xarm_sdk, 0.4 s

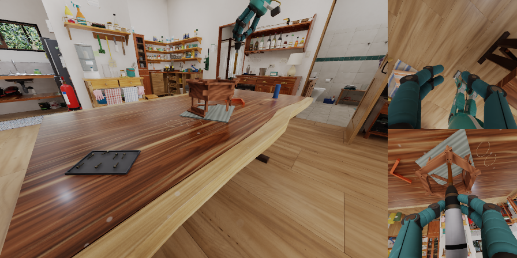R 508 -664 358, 58 3 -82, 2 100 6, 21, tips 0 -20 145, 12 17 146, -12 19 146. L 419 524 291, 0 0 -100, 55 -83 0, 33, tips 0 26 146, 12 -24 147, -12 -24 146. Base. Head -44 25. Camera 169 -64 234, 65 -63 -42, -70 -72 0
right.set_servo_cartesian([507.7, -664.0, 357.7, 176.1, 35.0, 176.4])
right.set_gripper_position(139)
right.move_thumb(0.0, -19.8, 144.8)
right.move_index(11.5, 17.3, 146.2)
right.move_middle(-11.5, 18.6, 146.0)
left.set_servo_cartesian([419.4, 523.7, 291.2, 179.9, 0.2, 33.6])
left.set_gripper_position(223)
left.move_thumb(0.0, 26.0, 145.8)
left.move_index(11.5, -24.4, 147.1)
left.move_middle(-11.5, -24.1, 146.3)
base.move(0.0, 0.0, 0.0)
head.move(-44.1, 24.9)

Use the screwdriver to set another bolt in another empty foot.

right.set_servo_cartesian([505.5, -667.7, 356.0, 176.1, 35.0, 176.4])
right.set_gripper_position(41)
right.move_thumb(0.0, 5.1, 133.8)
right.move_index(11.5, -1.8, 138.0)
right.move_middle(-11.5, -3.2, 137.0)
left.set_servo_cartesian([419.1, 524.0, 291.9, 179.9, 0.2, 33.6])
left.move_thumb(0.0, 25.9, 145.9)
left.move_index(11.5, -24.5, 147.0)
left.move_middle(-11.5, -24.0, 146.3)
